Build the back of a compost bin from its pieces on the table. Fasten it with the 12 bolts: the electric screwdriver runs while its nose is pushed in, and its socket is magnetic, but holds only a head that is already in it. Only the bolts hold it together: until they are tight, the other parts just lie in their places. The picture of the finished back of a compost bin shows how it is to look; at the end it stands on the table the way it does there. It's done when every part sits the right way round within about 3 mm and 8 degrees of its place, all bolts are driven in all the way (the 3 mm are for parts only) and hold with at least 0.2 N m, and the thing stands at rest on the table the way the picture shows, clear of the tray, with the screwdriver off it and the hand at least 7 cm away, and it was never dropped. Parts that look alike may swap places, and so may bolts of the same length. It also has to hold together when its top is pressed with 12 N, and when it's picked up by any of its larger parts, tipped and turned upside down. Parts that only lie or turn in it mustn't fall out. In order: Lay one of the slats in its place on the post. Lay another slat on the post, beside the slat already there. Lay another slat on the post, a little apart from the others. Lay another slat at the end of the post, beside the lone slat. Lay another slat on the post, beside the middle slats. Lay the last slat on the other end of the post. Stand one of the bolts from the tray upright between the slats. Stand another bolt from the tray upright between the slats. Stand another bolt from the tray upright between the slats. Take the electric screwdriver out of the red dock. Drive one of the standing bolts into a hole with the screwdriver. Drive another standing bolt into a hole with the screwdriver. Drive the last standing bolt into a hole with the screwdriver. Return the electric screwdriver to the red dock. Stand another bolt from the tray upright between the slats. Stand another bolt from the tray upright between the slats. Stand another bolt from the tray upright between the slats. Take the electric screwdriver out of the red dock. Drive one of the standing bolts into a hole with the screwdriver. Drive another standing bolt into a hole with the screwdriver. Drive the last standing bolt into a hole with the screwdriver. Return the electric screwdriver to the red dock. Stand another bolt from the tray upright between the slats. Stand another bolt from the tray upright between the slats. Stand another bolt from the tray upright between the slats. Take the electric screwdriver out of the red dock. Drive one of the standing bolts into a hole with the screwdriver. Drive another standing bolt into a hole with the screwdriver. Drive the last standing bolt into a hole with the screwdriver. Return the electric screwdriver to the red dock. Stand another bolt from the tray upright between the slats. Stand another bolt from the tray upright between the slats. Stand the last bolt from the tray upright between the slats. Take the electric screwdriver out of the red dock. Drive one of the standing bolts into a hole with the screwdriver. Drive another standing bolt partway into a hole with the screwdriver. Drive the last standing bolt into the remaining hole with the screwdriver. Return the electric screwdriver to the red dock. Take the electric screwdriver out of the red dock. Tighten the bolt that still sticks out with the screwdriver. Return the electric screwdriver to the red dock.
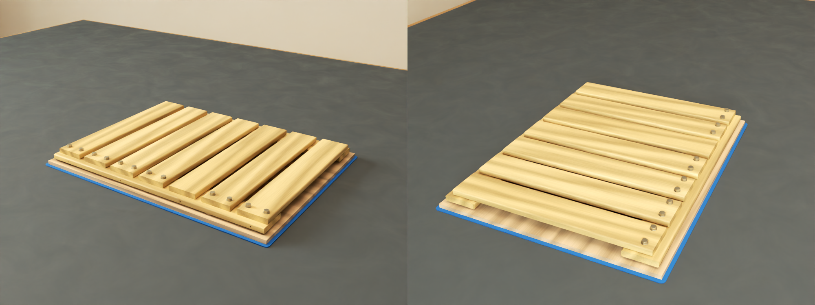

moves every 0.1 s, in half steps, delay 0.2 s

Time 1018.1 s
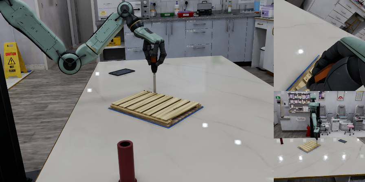C519 R515569560501600499588499452019t519536648i531571650m510576650r487552568e419563554

hold
hold
hold
hold
